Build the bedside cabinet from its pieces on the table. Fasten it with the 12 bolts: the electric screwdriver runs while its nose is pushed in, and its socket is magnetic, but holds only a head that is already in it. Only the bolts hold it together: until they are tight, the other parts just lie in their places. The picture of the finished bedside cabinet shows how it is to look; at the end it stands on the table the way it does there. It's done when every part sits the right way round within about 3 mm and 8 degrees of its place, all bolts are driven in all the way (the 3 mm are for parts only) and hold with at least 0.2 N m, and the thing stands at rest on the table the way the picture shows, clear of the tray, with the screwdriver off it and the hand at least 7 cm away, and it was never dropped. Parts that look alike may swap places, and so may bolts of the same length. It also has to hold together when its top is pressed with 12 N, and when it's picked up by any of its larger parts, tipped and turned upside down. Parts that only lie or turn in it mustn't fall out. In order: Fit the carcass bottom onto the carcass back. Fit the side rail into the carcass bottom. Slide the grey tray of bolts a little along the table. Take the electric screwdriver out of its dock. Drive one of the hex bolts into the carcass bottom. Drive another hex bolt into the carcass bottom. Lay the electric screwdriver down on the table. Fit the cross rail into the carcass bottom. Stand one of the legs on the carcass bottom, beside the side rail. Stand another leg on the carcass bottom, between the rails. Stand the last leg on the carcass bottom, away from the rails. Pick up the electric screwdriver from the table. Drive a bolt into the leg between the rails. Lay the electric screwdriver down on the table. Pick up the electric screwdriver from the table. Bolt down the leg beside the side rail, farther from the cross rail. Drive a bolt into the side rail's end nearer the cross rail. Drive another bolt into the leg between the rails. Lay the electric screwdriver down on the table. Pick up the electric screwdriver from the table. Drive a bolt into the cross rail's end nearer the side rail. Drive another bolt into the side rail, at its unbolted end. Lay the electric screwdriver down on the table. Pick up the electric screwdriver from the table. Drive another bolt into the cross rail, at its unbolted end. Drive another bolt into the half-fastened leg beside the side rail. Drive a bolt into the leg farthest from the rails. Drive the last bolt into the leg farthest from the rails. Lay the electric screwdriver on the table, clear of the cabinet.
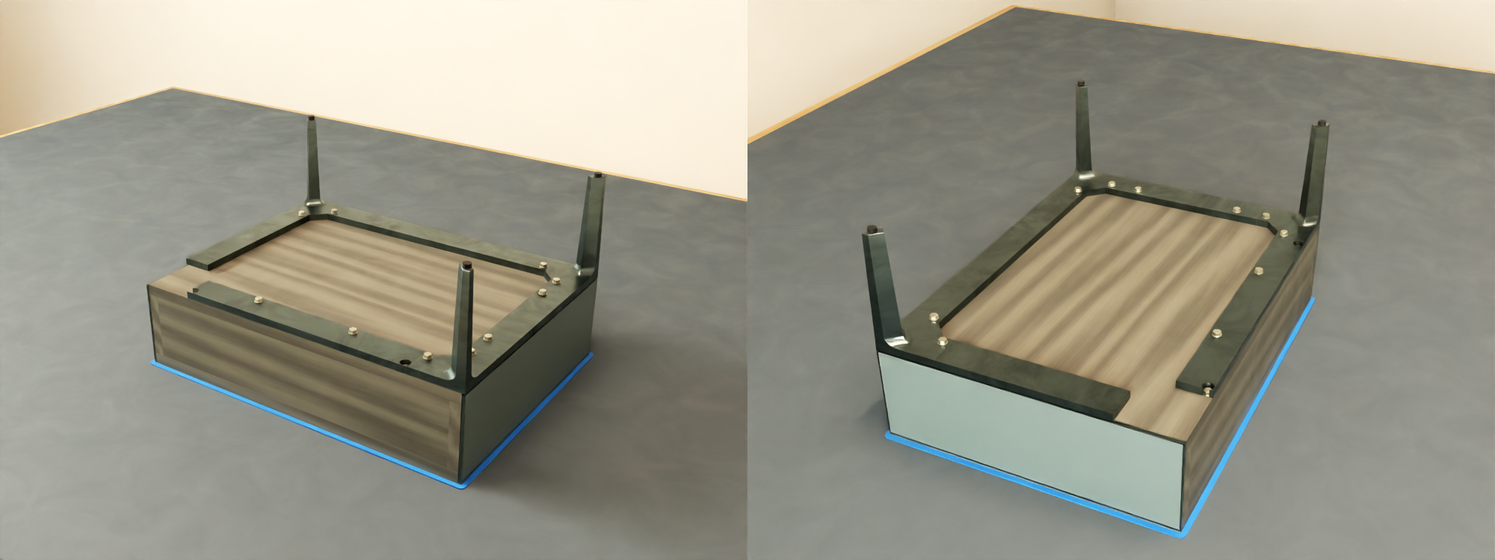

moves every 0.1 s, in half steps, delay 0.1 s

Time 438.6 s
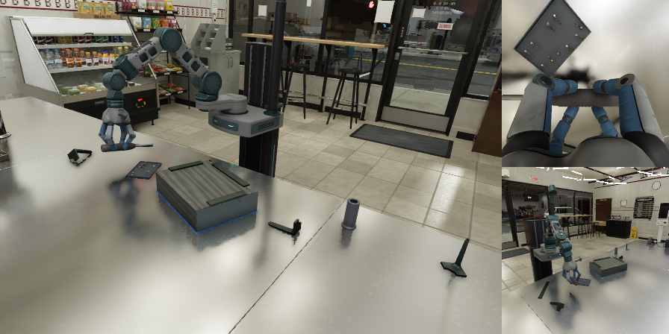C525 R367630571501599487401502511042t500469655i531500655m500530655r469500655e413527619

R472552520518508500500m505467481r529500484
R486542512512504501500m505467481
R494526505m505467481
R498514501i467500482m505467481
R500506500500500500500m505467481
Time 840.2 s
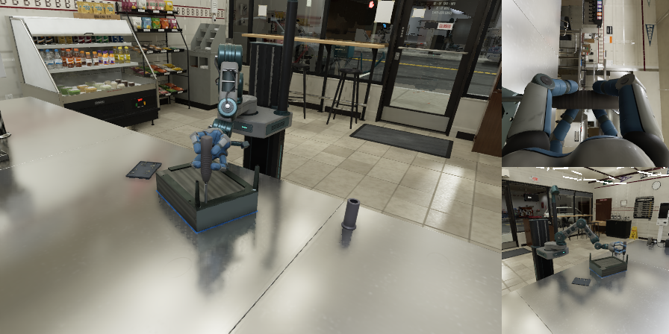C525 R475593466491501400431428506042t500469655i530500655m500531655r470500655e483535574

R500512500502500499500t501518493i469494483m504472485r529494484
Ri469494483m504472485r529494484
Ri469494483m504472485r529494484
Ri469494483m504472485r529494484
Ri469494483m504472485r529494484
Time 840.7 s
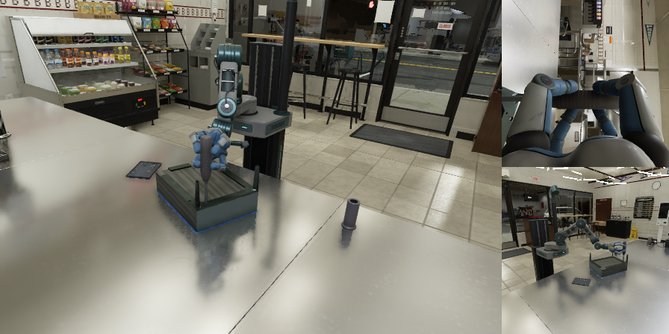C525 R475592466492500400431428506042t500469655i530500655m500531655r470500655e483535574

Ri469494483m504472485r529494484
Ri469494483m504472485r529494484
Ri469494483m504472485r529494484
Ri469494483m504472485r529494484
Ri469494483m504472485r529494484
Ri469494483m504472485r529494484
Ri469494483m504472485r529494484
Ri469494483m504471485r529494484
Ri469494483m504471485r529494484
Ri469494483m504471485r529494484
Ri469494483m504471485r529494484
Ri469494483m504471485r529494484
Ri469494483m504471485r529494484
Ri469494483m504471485r529494484
Ri469494483m504471485r529494484
Ri469494483m504471485r529494484
Ri469494483m504471485r529494484
R500510500i469494484m504471485r529494485
R500508500i469494484m504471485r529494485
R500506500i469494483m504471485r529494484
R501502502i469494483m504471485r529494484
R501496502i469494483m504471485r529494484
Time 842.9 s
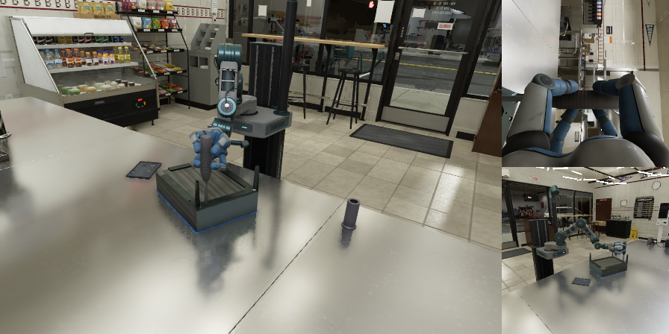C525 R475592466492501400431428505042t500469655i530500655m500530655r470500655e483535574

R500490500t501519492i469494483m504471485r529494484
R498486501t501520491i469494483m504472485r529494484
R499478503500500500500i469494483m504472485r529494484
R497470508502498504500t501519492i469494483m504472485r529494484
R490476521511496508500t501518492i469494483m504472485r529494484
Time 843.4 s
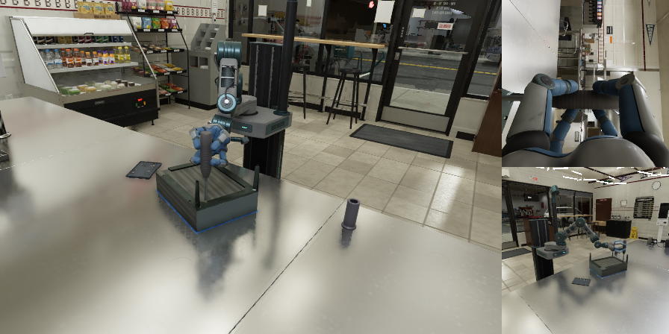C525 R475589466492502400431428505042t500469655i530500655m500530655r470500655e483533576

R480480532518494513500i469494483m504472485r529494484
R472482547527490522500t501519492i469494483m504472485r529494484
R468488561535486530500i469494483m504472485r529494484
R464492571539480534500i469494483m504472485r529494484
R462496577542476535500i469494483m504472485r529494484
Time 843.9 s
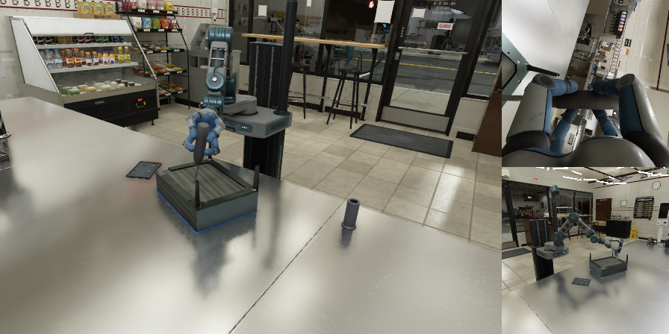C525 R469586478497524403446418481042t500469655i530500655m500530655r470500655e473521590

R457498579542472535500i469494483m504472485r529494484
R457504579542470535500i469494483m504472485r529494484
R456510582541466533500i469494483m504472485r529494484
R460514580542464531500i469494483m504472485r529494484
R458518581541462529500i469494483m504472485r529494484
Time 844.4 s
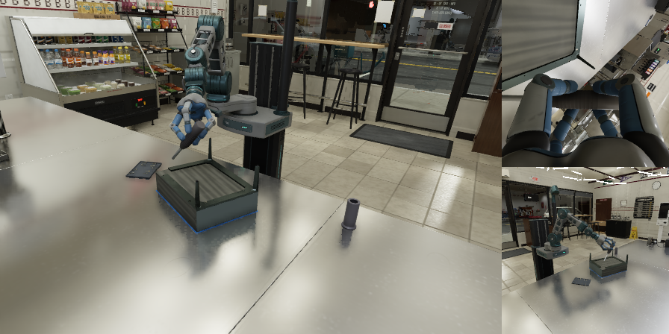C525 R457589502509563423487424437042t500469655i530500655m500530655r470500655e460511614

R457522579538458528500i469494483m504472485r529494484
R456530578538456523500i469494483m504472485r529494484
R455536576538456522500i469494483m504472485r529494484
R459544574538454519500i469494483m504472485r529494484
R463546574537452515500i469494483m504472485r529494484
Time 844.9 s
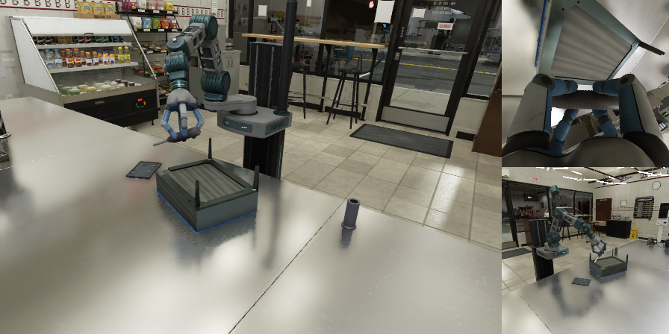C525 R447598524518587455531451418042t500469655i530500655m500530655r470500655e452512616

R462546572535452512500i469494483m504472485r529494484
R460546571536450509500i469494483m504472485r529494484
R458556572534450505500i469494483m504472485r529494484
R457564571532452502500i469494483m504472485r529494484
R462566568531454500500i469494483m504472485r529494484
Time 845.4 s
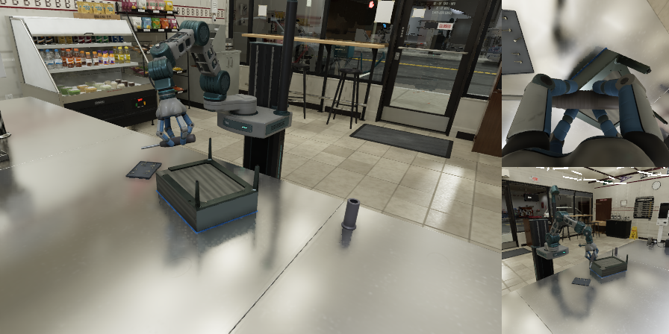C525 R438611542524596489566476429042t500469655i530500655m500530655r470500655e445517611

R467564563530456498500i469494483m504472485r529494484
R470562557528460497500i469494483m504472485r529494484
R471558550522466496500i469494483m504472485r529494484
R479550539516476496500t501519491i469494483m504472485r529494484
R487540529513484498500i469494483m504472485r529494484
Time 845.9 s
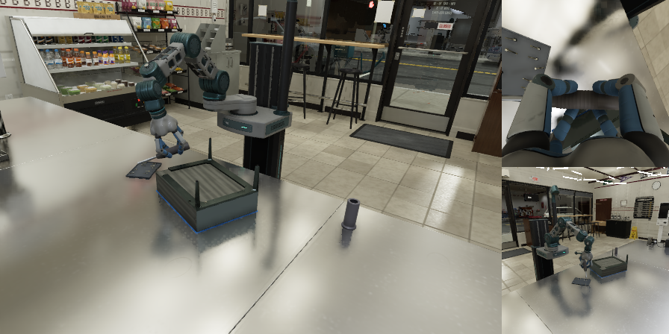C525 R430627558526594521587487452042t500469655i530500655m500530655r470500655e437528602

R495526516507490501500i469494483m504472485r529494484
R500514509503496501500t501519492i469494483m504472485r529494484
R500504504i469494483m504472485r529494484
Ri469494483m504472485r529494484
Ri469494483m504472485r529494484
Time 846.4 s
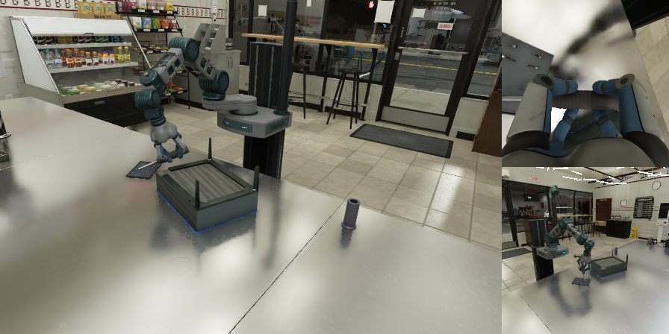C525 R429632562525593527590488457042t500469655i530500655m500530655r470500655e435533600

Ri469494483m504472485r529494484
Ri469494483m504472485r529494484
Ri469494483m504472485r529494484
Ri469494483m504472485r529494484
Ri469494483m504472485r529494484
Ri469494483m504472485r529494484
Ri469494483m504472485r529494484
Ri469494483m504472485r529494484
Ri469494483m504472485r529494484
Ri469494483m504472485r529494484
Ri469494483m504472485r529494484
Ri469494483m504472485r529494484
Ri469494483m504472485r529494484
Ri469494483m504472485r529494484
Ri469494483m504472485r529494484
Ri469494483m504472485r529494484
R499498498i469494483m504472485r529494484
R490504494i469494483m504472485r529494484
R484510490i469494483m504472485r529494484
R487508491i469494483m504472485r529494484
Ri469494483m504472485r529494484
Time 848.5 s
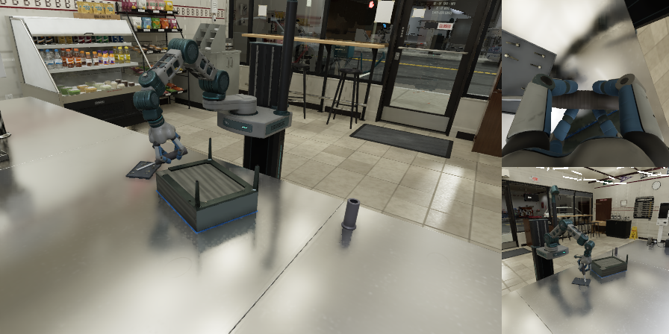C525 R427633561525593527590488457042t500469655i530500655m500530655r470500655e434534599

R500496500499500503500i469494483m504472485r529494484
Ri469494483m504472485r529494484
R498498501i469494483m504472485r529494484
Ri469494483m504472485r529494484
Ri469494483m504472485r529494484
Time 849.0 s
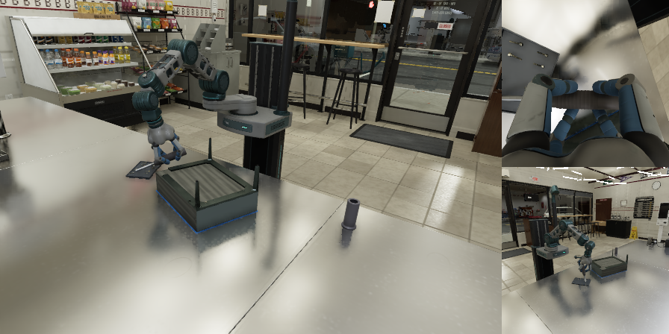C525 R427634560525593527590489457042t500469655i530500655m500530655r470500655e434535599

Ri469494483m504472485r529494484
Ri469494483m504472485r529494484
Ri469494483m504472485r529494484
Ri469494483m504472485r529494484
R500504500i469494483m504472485r529494484
R501512502i469494483m504472485r529494484
R501512502i469494483m504472485r529494484
Ri469494484m504472486r529494484
Rt500518492i469494483m504472485r529494484
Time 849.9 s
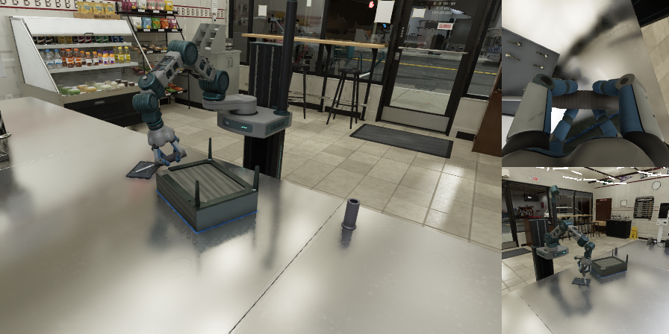C525 R426636561525593527590489457042t500469655i530500655m500530655r470500655e434536598

Ri469494483m504472485r529494484
Ri469494483m504472485r529494484
Ri469494483m504472485r529494484
Ri469494483m504472485r529494484
Ri469494483m504472485r529494484
Ri469494483m504472485r529494484
Ri469494483m504472485r529494484
Ri469494483m504472485r529494484
Ri469494483m504472485r529494484
Ri469494483m504472485r529494484
Ri469494483m504472485r529494484
Ri469494483m504472485r529494484
Ri469494483m504472485r529494484
Ri469494483m504472485r529494484
R497500499i469494483m504472485r529494484
R492500497i469494483m504472485r529494484
R489500501499496498500i469494484m504472486r529494485
R487500511500490500500i469494483m504472485r529494484
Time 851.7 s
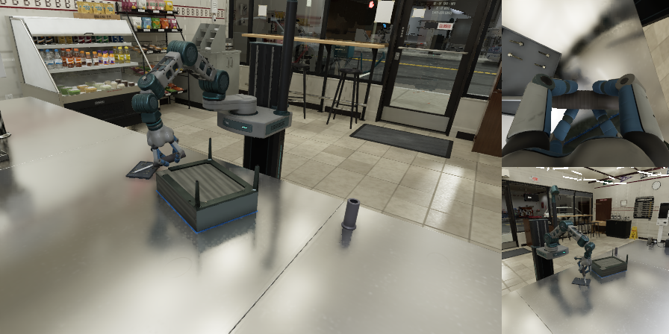C525 R425636560524593527590489458042t500469655i530500655m500530655r470500655e434536598

R487500518500484500500i469494483m504472485r529494484
R488500521500480500500i469494483m504472485r529494484
R487500524502480499500i469494483m504472485r529494484
R487498524502478499500i469494483m504472485r529494484
R486498525500476500500i469494483m504472485r529494484
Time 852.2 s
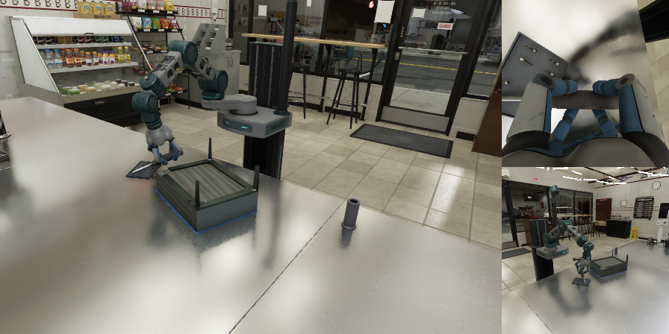C525 R422636566519593531596489475042t500469655i530500655m500530655r470500655e434536601

R484500526500476500500i469494483m504472485r529494484
R481500525502476499500i469494483m504472485r529494484
R482498522502474499500i469494483m504472485r529494484
R479498521500472500500i469494483m504472485r529494484
R475498521500470500500i469494483m504472485r529494484
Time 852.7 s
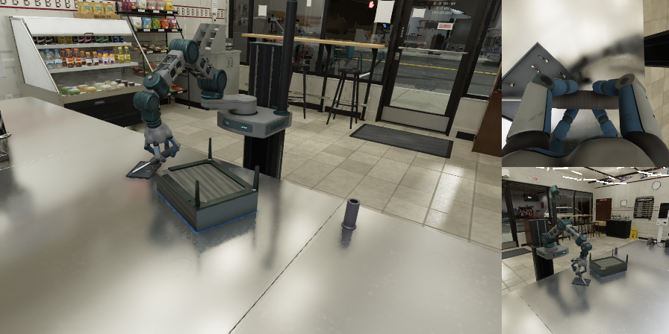C525 R417636572512593534599489496042t500469655i530500655m500530655r470500655e435535604

R478498515502478499500i469494483m504472485r529494484
Ri469494483m504472485r529494484
R498498501501498502500i469494483m504472485r529494484
Ri469494483m504472486r529494485
Ri469494483m504472485r529494484
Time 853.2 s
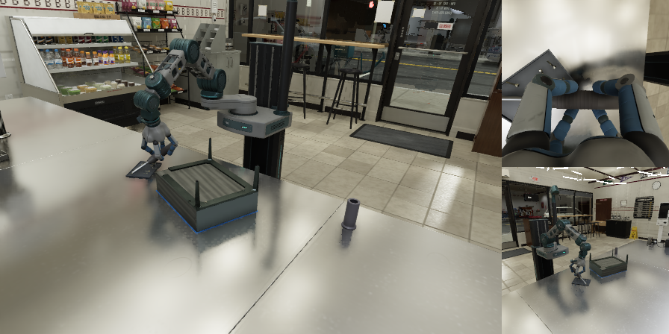C525 R413636575507593535599489508042t500469655i530500655m500530655r470500655e435534605

Ri469494483m504472485r529494484
Ri469494483m504472485r529494484
Ri469494483m504472485r529494484
Ri469494483m504472485r529494484
Ri469494483m504472485r529494484
Ri469494483m504472485r529494484
Ri469494483m504472485r529494484
R503498496500504500500i469494483m504472485r529494484
R510498488500512500500i469494483m504472485r529494484
R505498488i469494483m504472485r529494484
R486500503500490500500i469494483m504472485r529494484
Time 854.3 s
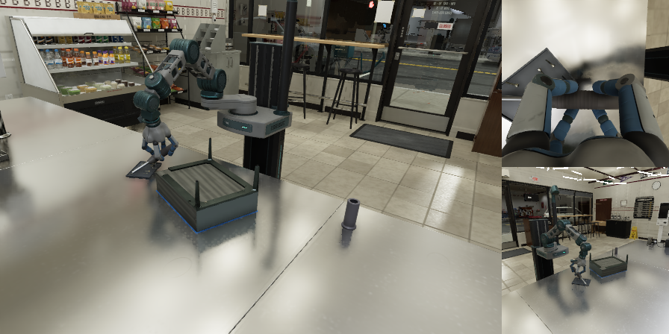C525 R415636573509593535599489503042t500469655i530500655m500530655r470500655e435535604

R477498512500482500500i469494483m504472485r529494484
R491498500501496497500i469494483m504472485r529494484
R511496481501514497500i469494483m504472485r529494484
R518494473502522499500i469494482m504472485r529494484
R515494477502520499500i468494482m504472486r529494485
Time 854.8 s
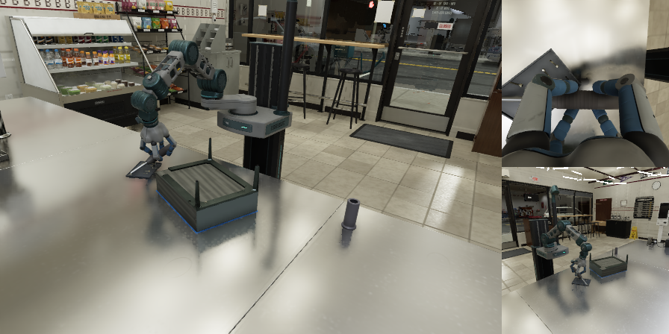C525 R414636572511593535599488501042t500469655i530500655m500530655r470500655e434536603

Ri469494484m504472486r529494485
Ri469494483m504472485r529494484
Ri469494483m504472486r529494485
Ri469494483m504472485r529494484
Ri469494483m504472485r529494484
Ri469494483m504472486r529494485
Ri469494483m504472485r529494484
Ri469494483m504472485r529494484
Ri469494483m504472485r529494484
Ri469494483m504472485r529494484
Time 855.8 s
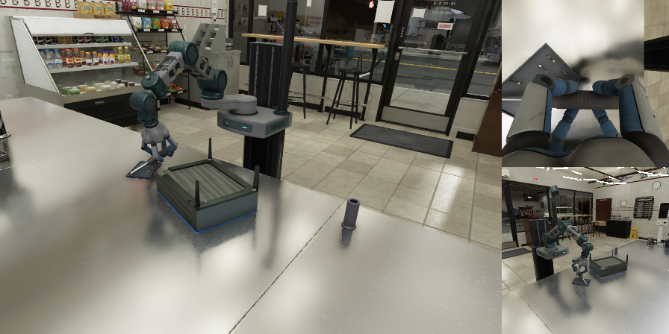C525 R415635570513593535599487497042t500469655i530500655m500530655r470500655e434537602

Ri469494483m504472485r529494484
Ri469494483m504472485r529494484
Ri469494483m504472485r529494484
Ri469494483m504472485r529494484
R498498496501500502500i469494483m504472485r529494484
R499500498504498504500i469494483m504472485r529494484
R501502497509496509500i469494484m504472486r529494485
R503502496512496512500i469494483m504472485r529494484
R504500494513496513500i469494483m504472485r528494485
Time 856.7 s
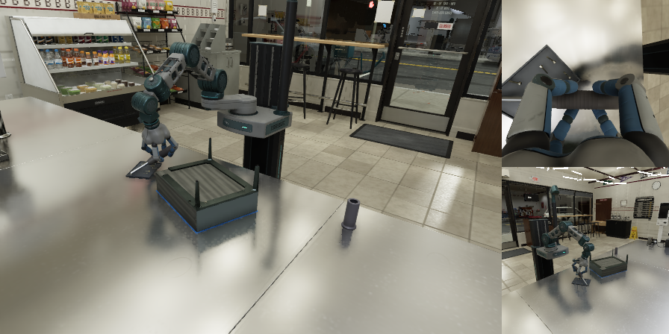C525 R415636570508591541600493498042t500469655i530500655m500530655r470500655e437538598

R502500495513494513500i468494482m504472485r528494484
R503500496512494512500i469494483m504472486r528494485
R501500497504500503500i469494483m504472486r529494485e510516493
R501500497493504495500i469494483m504472485r529494485
R496498502488508488500i468494482m504472485r528494485
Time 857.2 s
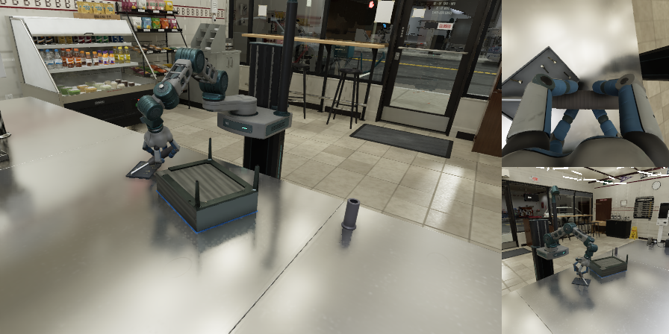C525 R416636570503589545600497499042t500469655i530500655m500530655r470500655e441542595

R497496499487510487500i468494482m504472485r529494484
R497498499485508487500i468494483m504472485r529494485
R496498502484508486500i468494482m504472485r528494484
R496498502484508486500i469494483m504472485r529494485
R496498500484508486500t500519492i469494483m504472485r529494485
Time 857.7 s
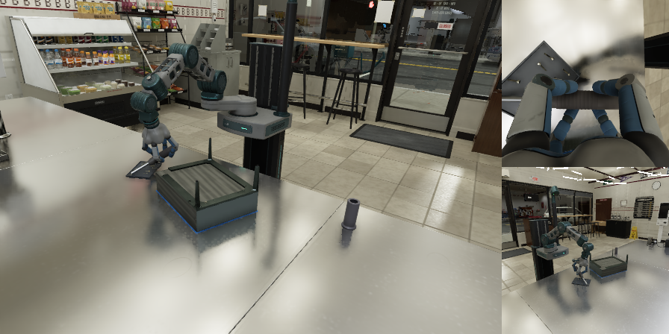C525 R416636569515593534599487494042t500469655i530500655m500530655r470500655e434539603

R497498499484508486500t500518492i469494482m504472485r528494484
R496500502484510486500i469494483m504472485r529494485
R496498502484510486500i469494483m504472485r529494485
R498496501486508485500i469494483m504472485r529494485
R499498503486508485500i469494483m504472485r529494485
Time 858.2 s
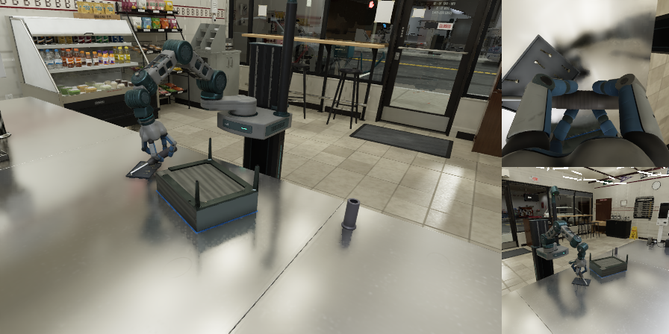C525 R416636569528594518596473489042t500469655i530500655m500530655r470500655e426536611

R499500503484508486500i469494483m504472485r529494485
R498498505484508486500i469494483m504472485r529494485
R497498504487508487500i470494484m504472485r529494485
R497500504487508487500i469494483m504472485r529494484
R499500503484508486500i469494483m504472485r529494484
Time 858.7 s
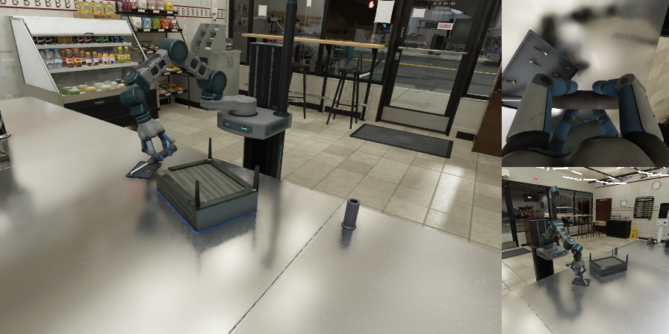C525 R416636569539592504592462487042t500469655i530500655m500530655r470500655e421536615

R499500503484508486500i469494483m504472485r529494485
R497500504487508487500i469494483m504472485r529494484
R499500503487508487500i469494484m504472485r529494485
R499500503484506486500t500519492i469494483m504472485r529494485
R499500503484506486500i469494483m504472485r529494485
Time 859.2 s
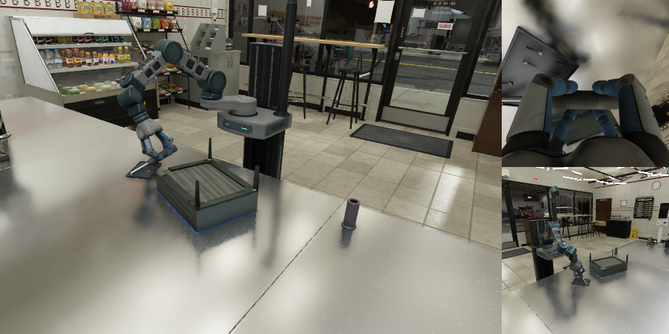C525 R416636569550586487585448488042t500469655i530500655m500530655r470500655e413538622

R498500501487508487500t500518492i469494483m504472485r529494484
R498500501487508487500i469494483m504472485r529494484
R499500503487508487500i469494483m504472485r529494484
R499500503487508487500t500519491i469494483m504472485r528494484
R499500503487508487500t500519492i469494483m504472485r528494485
